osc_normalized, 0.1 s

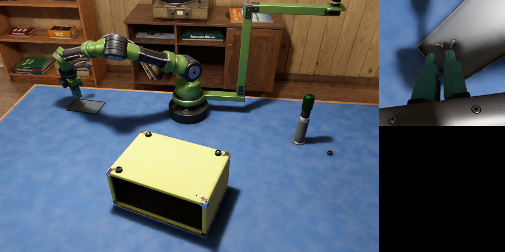R -8 -501 56, -24 -6 -97, 60 77 -20, 12. Camera 1140 166 814, -78 -11 -61, -13 99 -1

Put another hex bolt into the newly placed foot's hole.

[-0.003, 0.000, -0.006, -0.098, -0.028, -0.264, 0.75]
